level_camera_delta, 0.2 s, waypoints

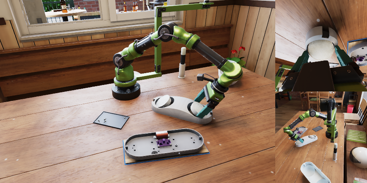R 261 494 719, -44 87 21, -13 17 -98, 92. Camera 556, -2 49 87, 100 5 0

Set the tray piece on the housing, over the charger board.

R500500499500500500493
